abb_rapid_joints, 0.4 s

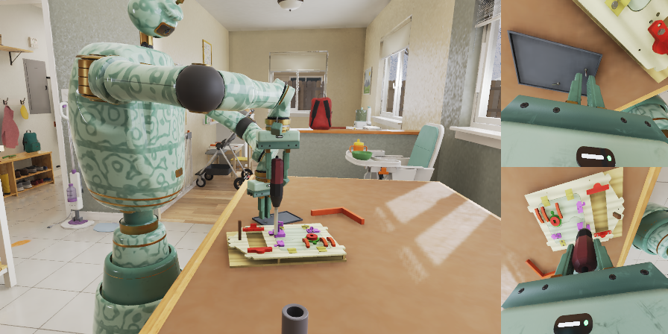R joints 91 30 -90 99 119 -106 -3, 476 -114 208, 0 1 -100, -96 -27 0, 34. L joints 65 19 -88 90 89 -97 -128, 426 50 29, 0 0 -100, -78 -62 0, 11. Torso joints 338. Base. Camera 536 -992 410, -15 97 -20, 99 15 0
T_ROB_R: MoveAbsJ [91.3,30.3,-90.0,99.1,118.6,-106.1,-2.9], vmax, fine, tool0;
T_ROB_R: g_MoveTo 34.2;
T_ROB_L: MoveAbsJ [64.6,18.7,-88.4,90.0,88.8,-97.5,-128.4], vmax, fine, tool0;
T_ROB_L: g_MoveTo 11.2;
Set_torso [337.6];
Set_base [0.0,0.0,0.0];

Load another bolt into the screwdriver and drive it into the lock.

T_ROB_R: MoveAbsJ [90.7,30.5,-90.0,99.3,118.0,-105.7,-3.0], vmax, fine, tool0;
T_ROB_R: g_MoveTo 24.4;
T_ROB_L: MoveAbsJ [64.6,18.6,-88.3,89.9,88.8,-97.5,-128.5], vmax, fine, tool0;
